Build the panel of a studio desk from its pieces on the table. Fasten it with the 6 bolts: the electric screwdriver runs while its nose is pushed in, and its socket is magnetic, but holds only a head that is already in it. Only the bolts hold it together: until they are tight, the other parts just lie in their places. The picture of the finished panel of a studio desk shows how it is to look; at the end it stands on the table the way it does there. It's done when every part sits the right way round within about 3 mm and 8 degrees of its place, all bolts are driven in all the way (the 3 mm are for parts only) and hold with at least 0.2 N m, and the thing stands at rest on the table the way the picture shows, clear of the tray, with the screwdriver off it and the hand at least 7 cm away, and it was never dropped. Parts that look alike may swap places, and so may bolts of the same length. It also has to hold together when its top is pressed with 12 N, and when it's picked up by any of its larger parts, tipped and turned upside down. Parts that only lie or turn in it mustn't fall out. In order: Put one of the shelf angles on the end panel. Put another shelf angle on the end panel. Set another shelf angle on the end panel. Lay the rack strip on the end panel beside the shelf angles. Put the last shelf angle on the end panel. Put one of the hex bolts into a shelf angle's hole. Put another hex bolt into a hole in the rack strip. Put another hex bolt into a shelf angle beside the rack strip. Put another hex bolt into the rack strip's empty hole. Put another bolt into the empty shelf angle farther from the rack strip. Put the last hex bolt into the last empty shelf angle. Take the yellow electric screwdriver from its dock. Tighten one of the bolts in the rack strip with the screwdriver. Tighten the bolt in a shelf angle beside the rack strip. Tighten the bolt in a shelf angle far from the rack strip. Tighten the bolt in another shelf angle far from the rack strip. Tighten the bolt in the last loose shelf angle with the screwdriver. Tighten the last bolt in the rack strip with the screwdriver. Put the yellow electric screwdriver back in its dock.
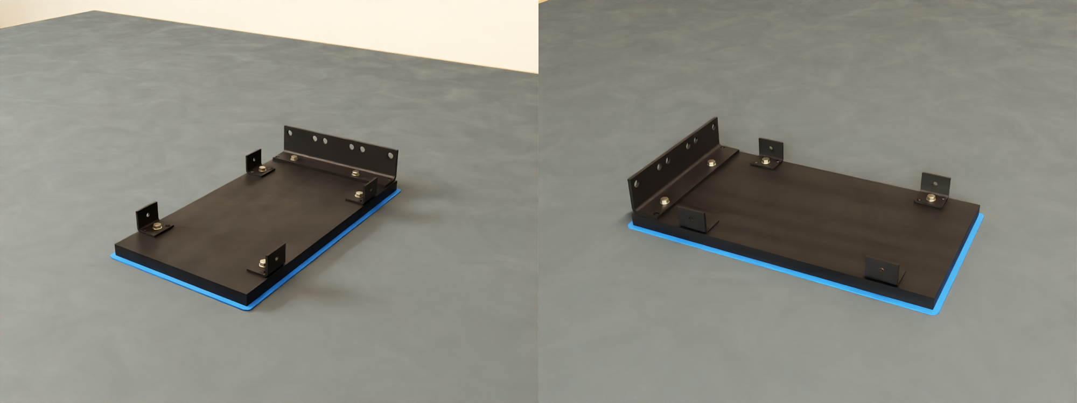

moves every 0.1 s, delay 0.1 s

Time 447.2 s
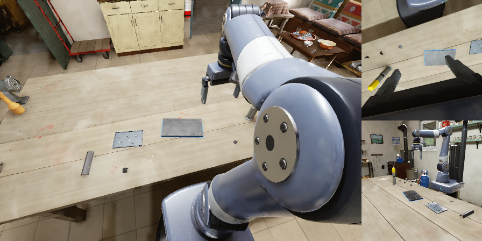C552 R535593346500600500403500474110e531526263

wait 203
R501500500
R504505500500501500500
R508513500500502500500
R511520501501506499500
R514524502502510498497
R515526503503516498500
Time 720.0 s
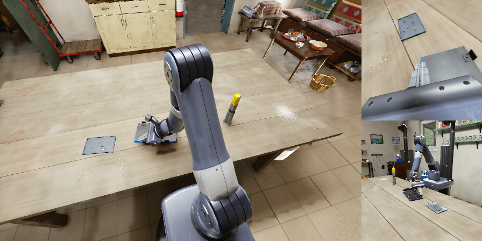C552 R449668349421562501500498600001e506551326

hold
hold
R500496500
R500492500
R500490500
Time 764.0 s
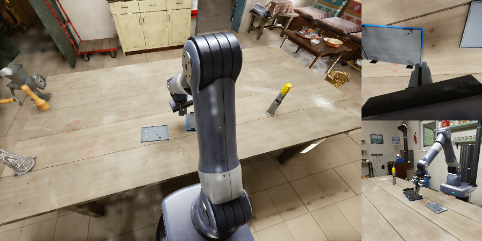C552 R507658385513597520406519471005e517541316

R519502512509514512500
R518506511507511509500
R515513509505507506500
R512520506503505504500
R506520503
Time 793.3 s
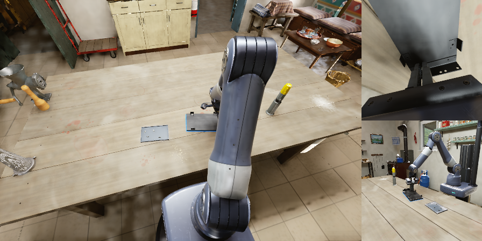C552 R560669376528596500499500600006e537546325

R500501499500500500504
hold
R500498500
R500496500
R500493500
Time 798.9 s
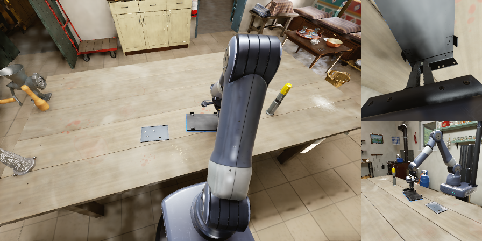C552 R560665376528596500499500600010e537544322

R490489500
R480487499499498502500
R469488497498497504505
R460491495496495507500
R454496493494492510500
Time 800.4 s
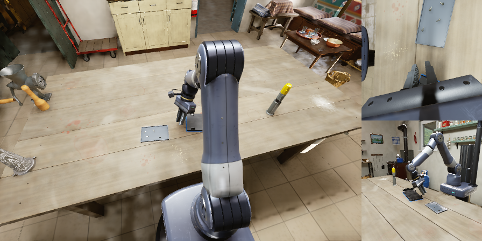C552 R496658368471586458440518578019e523550329

R454499494488486520500
R455499493488486521500
R457499494490487519500
R458500495491488517500
R460503495492491513500
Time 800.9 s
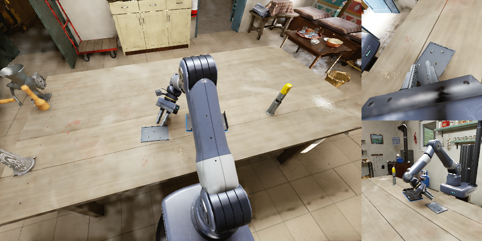C552 R471657365459562433418507557023e513565341

R462508496494493510503
R468513498496496506500
R475517499498498504496
R486518500
R494518500
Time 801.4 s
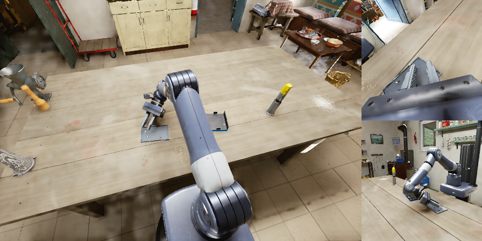C552 R454664364459550424412500547022e502581346

R499512500
hold
hold
hold
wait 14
R501500499500499500492
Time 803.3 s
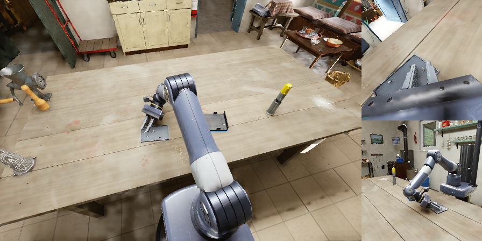C552 R453668364458550424412500548022e501585348

R501501499500497500500
R500503500500496500500
R500503500500497500500
R501503499
R501502499
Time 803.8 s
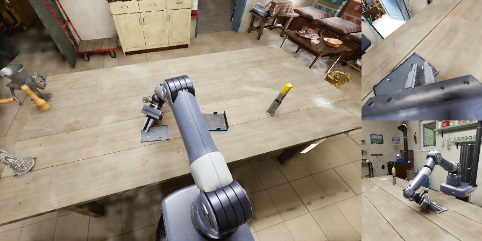C552 R453670364462550422410500544014e500587348

R500502500
R500501500
hold
hold
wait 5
R501499499500500500486
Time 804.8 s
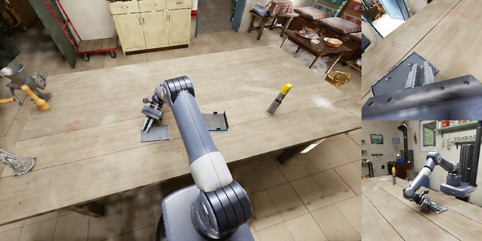C552 R453671364462550422410500544014e500588349

hold
hold
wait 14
R501496499
R502488499
R508479500501500500500
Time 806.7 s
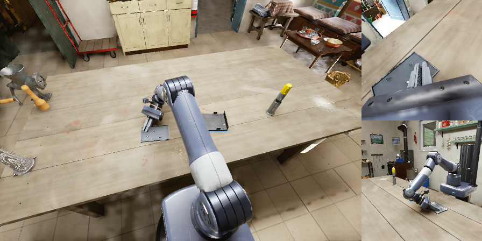C552 R453670364462550422410500544006e500588348

R518472502502499500500
R528471505505498499500
R537478508509497498500
R543487511514496497500
R545493513518494495500
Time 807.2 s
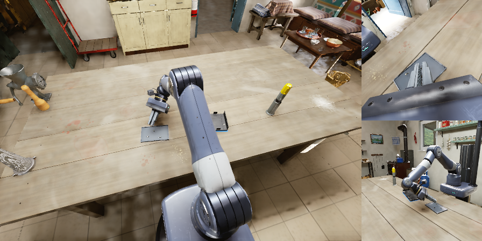C552 R464658367465557426409498542006e507574345

R546495514520493494500
R547496516522493494500
R548498516523493495500
R549501514523493494500
R549502513523493494500
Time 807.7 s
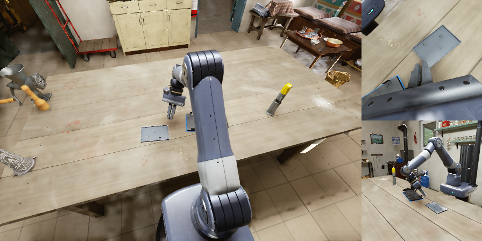C552 R489655375478583450405492529006e517558336

R548502512523492494500
R549502513523493494500
R548501514523493495500
R547500515522493495500
R547500516522494494500
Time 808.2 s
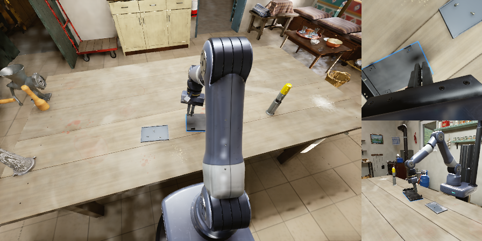C552 R516657383491599487401492513006e527546325

R546501516521494495500
R546501515518495495500
R543502512514496496500
R538505509510497497500
R531509506506499498500
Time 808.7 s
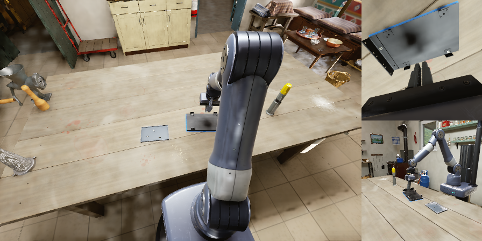C552 R540658391499598522400498500006e536541318

R524514504503500499500
R516517503502499500500
R508518501
R502514500
R500507499
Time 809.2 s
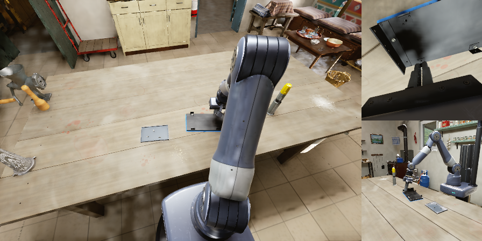C552 R552666394499596528400500498006e542545323

hold
hold
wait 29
R500500499
R500502498
R500503498
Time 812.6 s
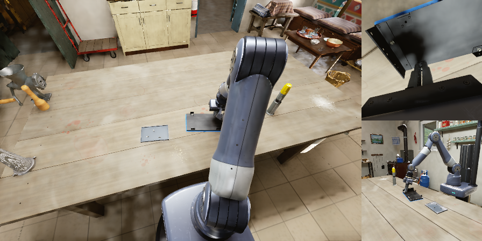C552 R552668394499596528400500498006e542546324

R500502499
hold
hold
R499500499
R500500499
hold
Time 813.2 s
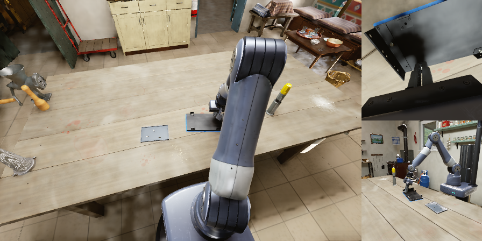C552 R552669393499596528400500498006e542546325

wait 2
R500500500
R500501500
R500501499
hold
R501500499
